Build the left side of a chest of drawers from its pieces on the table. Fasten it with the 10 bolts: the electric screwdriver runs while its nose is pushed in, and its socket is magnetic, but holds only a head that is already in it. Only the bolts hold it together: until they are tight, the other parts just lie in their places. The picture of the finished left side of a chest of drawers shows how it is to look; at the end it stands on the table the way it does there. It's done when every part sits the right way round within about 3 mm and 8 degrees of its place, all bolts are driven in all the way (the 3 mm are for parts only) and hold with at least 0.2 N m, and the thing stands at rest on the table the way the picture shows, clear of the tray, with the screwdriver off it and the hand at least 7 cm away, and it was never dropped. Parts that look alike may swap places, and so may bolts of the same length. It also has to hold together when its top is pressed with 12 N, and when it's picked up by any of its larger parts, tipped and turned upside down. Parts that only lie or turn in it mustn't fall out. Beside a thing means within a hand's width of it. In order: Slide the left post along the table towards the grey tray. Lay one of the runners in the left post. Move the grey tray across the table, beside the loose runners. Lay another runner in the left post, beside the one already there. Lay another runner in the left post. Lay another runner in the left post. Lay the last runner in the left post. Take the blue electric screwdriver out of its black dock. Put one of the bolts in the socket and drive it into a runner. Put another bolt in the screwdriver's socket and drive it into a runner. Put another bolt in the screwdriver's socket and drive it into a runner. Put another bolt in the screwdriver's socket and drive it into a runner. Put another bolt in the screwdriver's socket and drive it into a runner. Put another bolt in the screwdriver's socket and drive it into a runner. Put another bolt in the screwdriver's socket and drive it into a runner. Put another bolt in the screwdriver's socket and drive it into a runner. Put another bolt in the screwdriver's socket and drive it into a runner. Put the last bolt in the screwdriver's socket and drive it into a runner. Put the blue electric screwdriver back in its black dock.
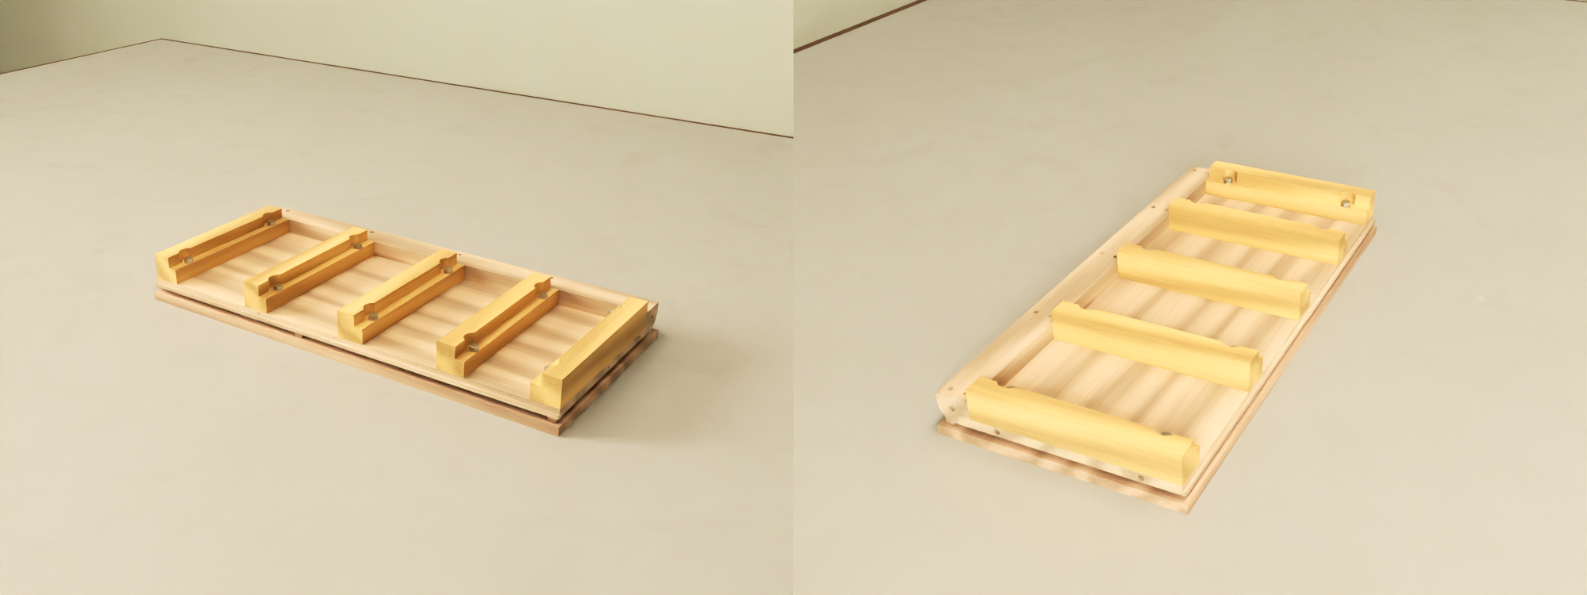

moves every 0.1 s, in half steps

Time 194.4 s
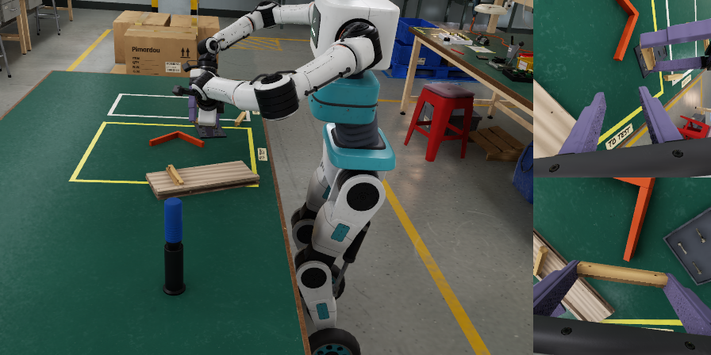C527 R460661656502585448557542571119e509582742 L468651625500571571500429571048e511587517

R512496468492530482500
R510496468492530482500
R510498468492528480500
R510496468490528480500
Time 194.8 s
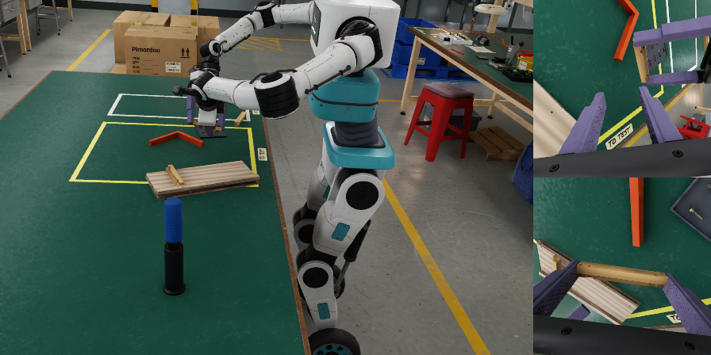C527 R463660649501582442577536553119e508582741 L468651625500571571500429571048e511587517

R510494468490528480500
R510494468492528478500
R510496468492526478500
R512494468492526478500
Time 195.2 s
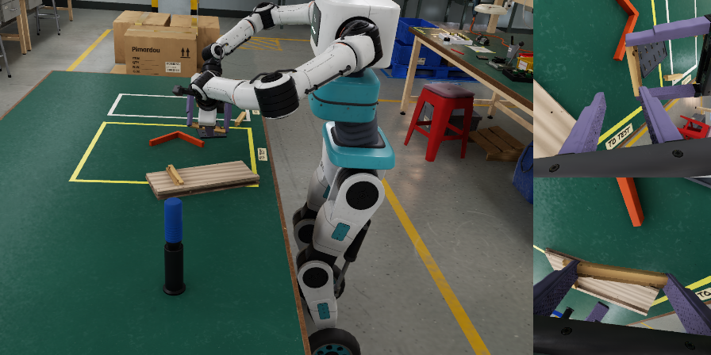C527 R465659641501577437591525532119e507583740 L468651625500571571500429571048e511587517

R512494470492528478500
R512494470492528478500
R510494470492526478500
R508494470492522478500
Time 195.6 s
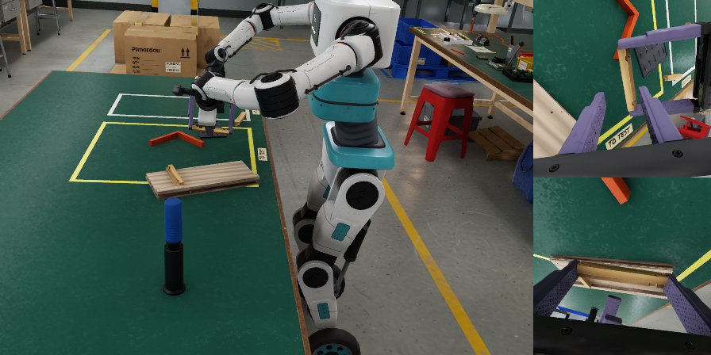C527 R467658635500573432599509511119e506583739 L468651625500571571500429571048e511587517

R506496474492518482500
R504498484496514490500
R504498492498508494500
R502498496
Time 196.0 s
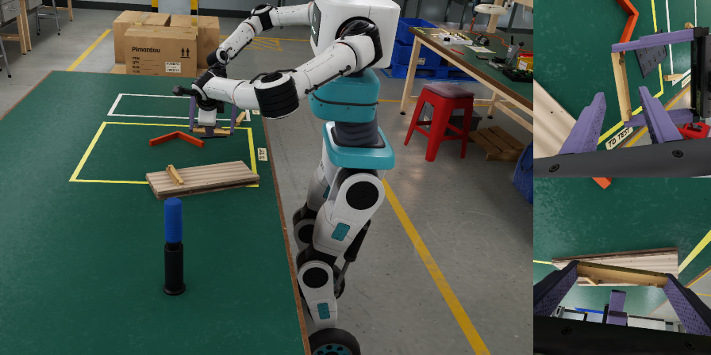C527 R468657630500571429600500500119e505584737 L468651625500571571500429571048e511587517

hold
hold
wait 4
R500500500500502500500
hold
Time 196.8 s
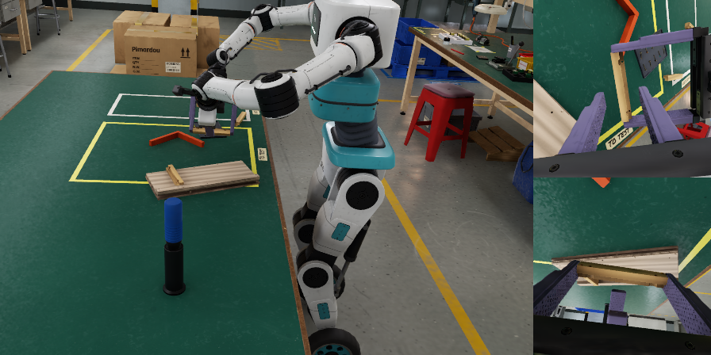C527 R468657630500570429600500499119e505584737 L468651625500571571500429571048e511587517

R500500500500500500500
hold
R500500500
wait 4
L500502502
L500504506
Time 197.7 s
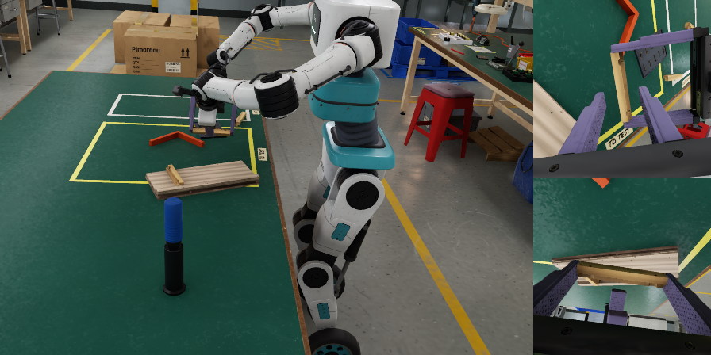C527 R468657630500570429600500499119e505584737 L468651625500571571500429571048e511587518

L498510510
L498518518
L500524524
L500524526
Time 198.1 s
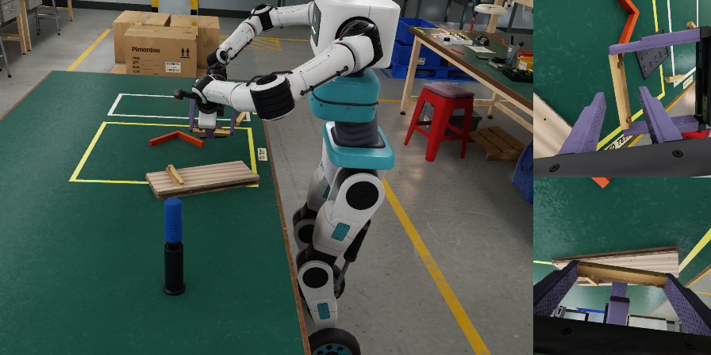C527 R468657630500570429600500499119e505584737 L468655629500571571500429571048e509589521

L498524524498498502500
L500518520
L500510512
L500506504
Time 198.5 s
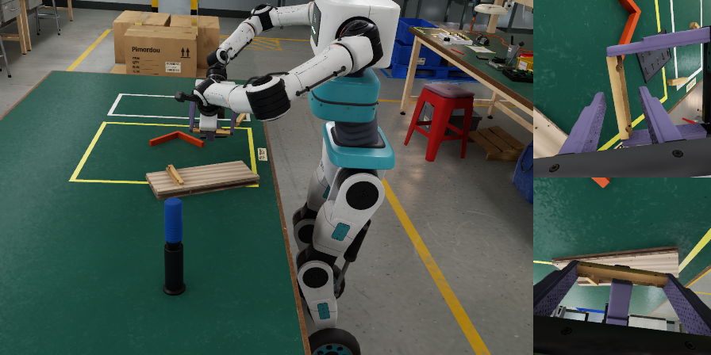C527 R468657630500570429600500499119e505584737 L467658633499571570500430571048e507591524

L500502500
hold
L500498500500500500460
L500500500500500500460
L500500500500500500460
hold
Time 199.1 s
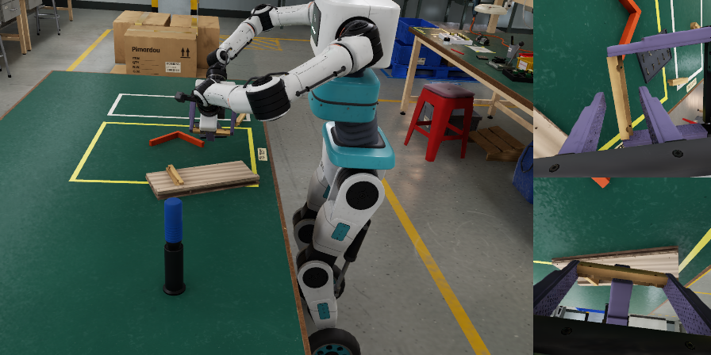C527 R468657630500570429600500499119e505584737 L467658633499571570500430571048e507591524

hold
L500500500500500500472
hold
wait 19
R500500500500500500515
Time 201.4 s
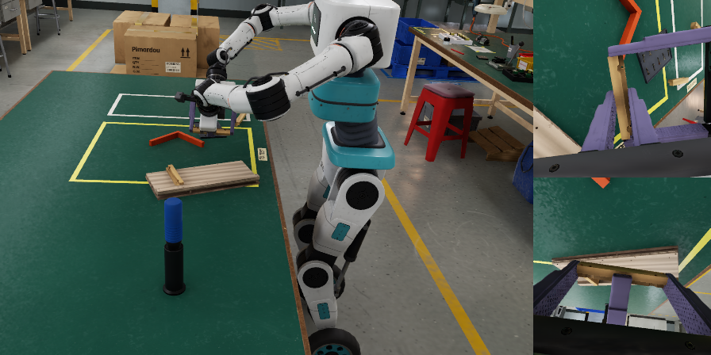C527 R468657630500570429600499499119e506584738 L467658633499571570500430571018e507591524

hold
hold
hold
R500498500
R500492506
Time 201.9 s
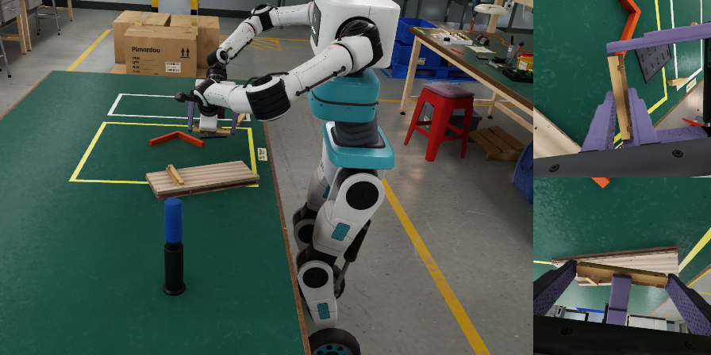C527 R468657630500570429600499499128e506584738 L467658633499571570500430571018e507591524

R500484516
R500472530
R504466544502496504500 L498500498
R508474562508486510500 L494500492496504502500
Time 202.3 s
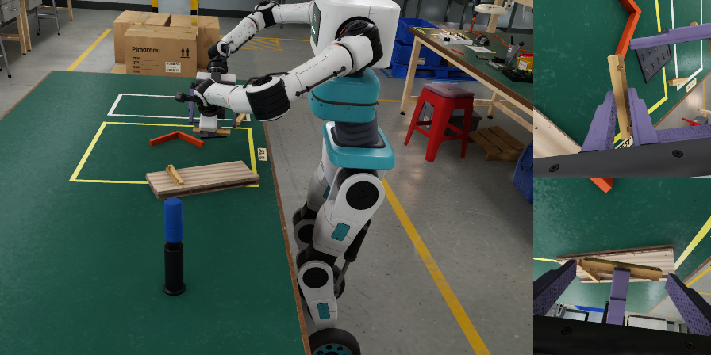C527 R468651637499571429600501500128e509581743 L467658633499571570500430571018e507591524

R514486572514478514500 L488502484492508506500
R516498572518476516500 L478502470488514510500
R518508568518476518500 L472504458484520514500
R518512564518474518500 L468506450480522516500
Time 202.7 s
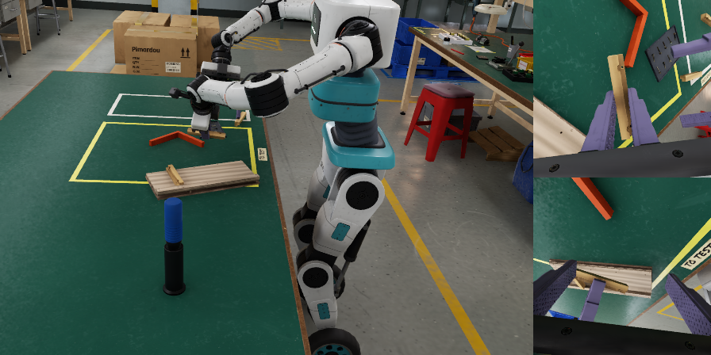C527 R472650652501579439598512518128e516576750 L463659627501577564513437576018e506588524

R518514564518474518500 L468506448478524518500
R518514566518474518500 L468508448478526518500
R518512564518472516500 L466508448478526516500
R516510562518472514500e520482516 L466506448480526516500
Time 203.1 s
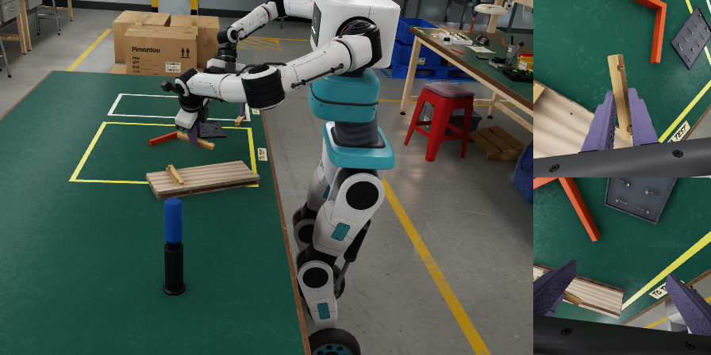C527 R476653667501587450589522540128e522574755 L456661615501587550536453581018e504585526

R516510562518472512500 L466506446480528514500
R514510562518472512500 L466504446478528512500
R516512564518472512500 L466502448478528512500
R516510568518472512500 L466502446478528512500
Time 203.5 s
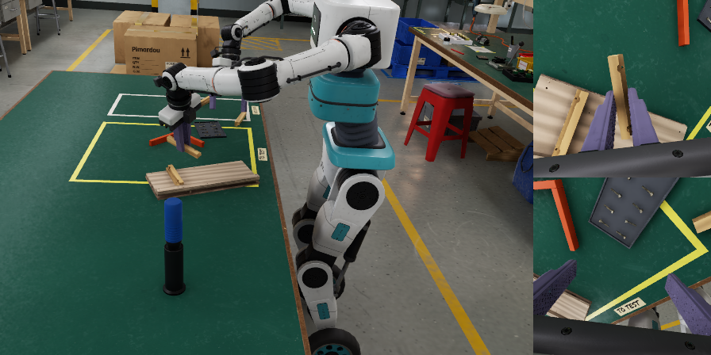C527 R480655681502593463576523561128e527571758 L448662603501593536557470577018e501582529

R518508568518470510500 L466504446478528510500
R516510566518470508500 L466504448478530508500
R514512566518470508500 L466504446478530508500
R516510564518470506500 L466504448478530506500
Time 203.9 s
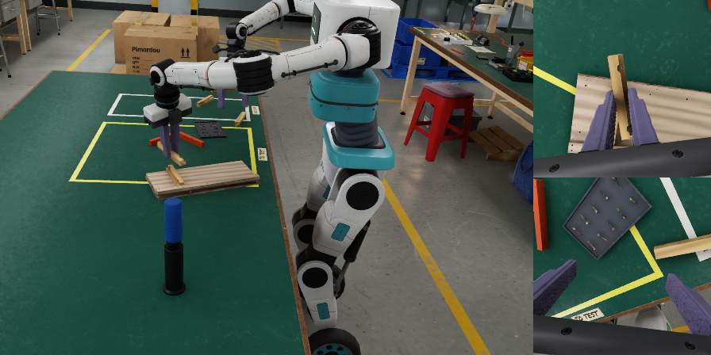C527 R483658696502597476558519580128e533570762 L440662591501598520575486565018e498579533

R516508562518470506500 L466504448478530504500
R516508564518470506500 L464508448478530504500
R518510564520470504500 L466514452480528504500
R518514564520470504500 L476528464486520504500
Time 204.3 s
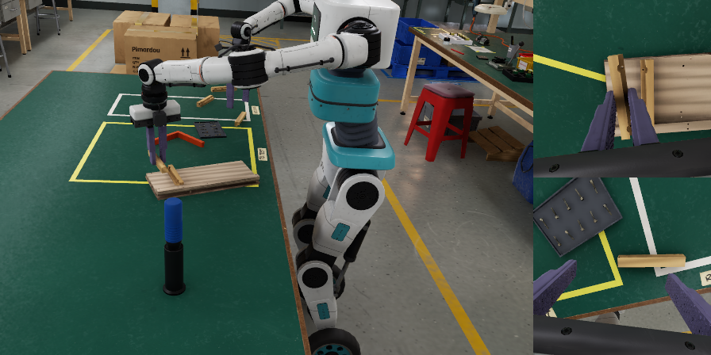C527 R487659710501600490536508593128e539570764 L433664580501600504588497547018e495578539

R514520558516472502500 L486536480492512504500
R510530540512480502500 L494530492496506502500
R504536522506490502500e498500500 L498518498
R502528508502496500500 L500508500
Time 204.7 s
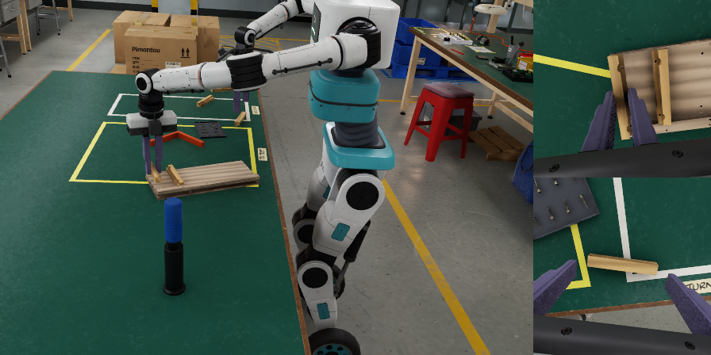C527 R489666719500600499521500598128e542571765 L431671577500600500591500542018e494581542

R500516502
hold
R500502500
hold
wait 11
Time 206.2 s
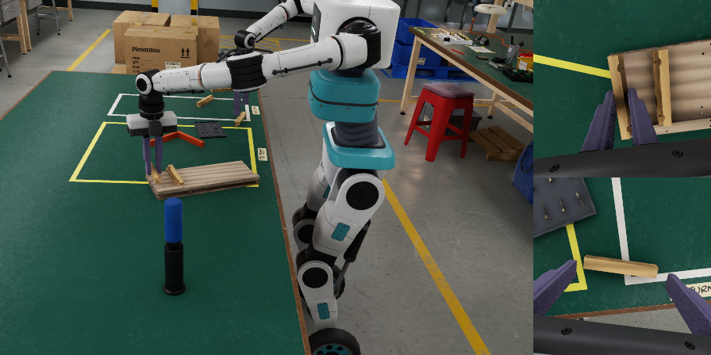C527 R489668719500600500521500598128e541571765 L431671577500600500591500542018e494581542

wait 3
L500504498
L502510496
L504514496502498498500
L502516498
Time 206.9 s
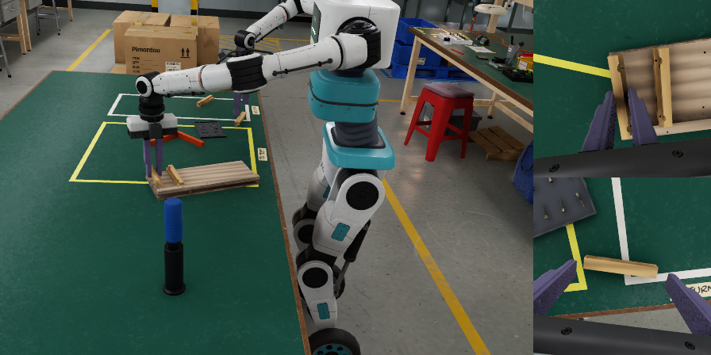C527 R489668719500600500521500598128e541571765 L431673576500600501590500543018e494582542

L500514500500500500500
L500512500
L500510500
L500508500
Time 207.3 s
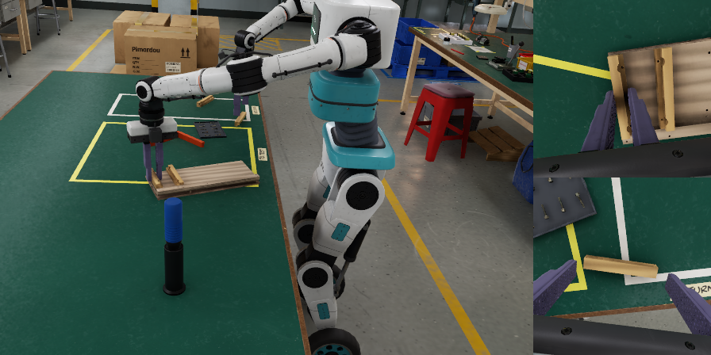C527 R489668719500600500521500598128e541571765 L431675576500600501590499543018e494584543

L500506498
L500504498
L500504500
L500506500
